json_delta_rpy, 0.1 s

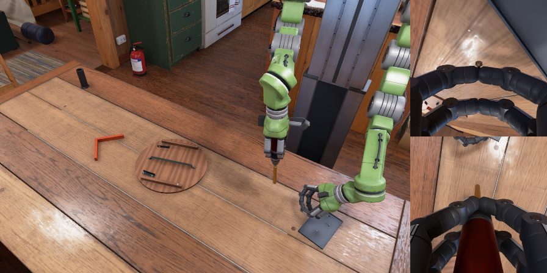R 527 -21 1046, -2 14 -99, 97 24 2, 0, tips 20 -5 145, 18 6 145, -18 8 145, -18 -11 146. L 482 105 816, 3 -61 -79, 79 49 -35, 0, tips 18 6 130, 18 -7 131, -18 -6 130, -18 6 130. Base. Camera 1187 159 1710, -61 -41 -68, -56 83 0

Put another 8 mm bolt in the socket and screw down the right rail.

{"left": {"position": {"x": 1.6, "y": -4.4, "z": 2.5}, "rotation": {"roll": -3.5, "pitch": 3.9, "yaw": 5.3}}}
